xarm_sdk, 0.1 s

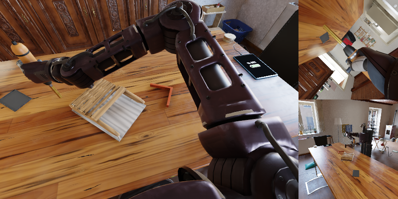R 572 148 310, 98 17 -9, -18 97 -19, 0, tips 15 58 94, 17 62 105, 3 35 101, -10 50 101, -23 70 92. Base. Head -24 53. Camera 119 -31 578, 55 -24 -80, -41 -91 0
arm.set_servo_cartesian([571.6, 147.5, 310.5, -116.0, 78.0, -105.8])
arm.set_gripper_position(0)
arm.move_thumb(15.3, 58.2, 94.3)
arm.move_index(16.9, 61.7, 105.0)
arm.move_middle(3.4, 35.1, 101.5)
arm.move_ring(-10.3, 50.2, 101.1)
arm.move_little(-22.8, 70.1, 92.3)
base.move(0.0, 0.0, 0.0)
head.move(-24.0, 53.1)

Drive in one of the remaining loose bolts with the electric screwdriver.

arm.set_servo_cartesian([596.5, 125.4, 281.6, -119.2, 76.6, -112.4])
arm.move_thumb(17.2, 76.1, 80.2)
arm.move_index(17.6, 51.0, 102.8)
arm.move_middle(3.8, 31.6, 99.8)
arm.move_ring(-10.3, 49.8, 101.0)
arm.move_little(-22.7, 70.2, 92.3)
base.move(0.0, 0.1, 0.0)
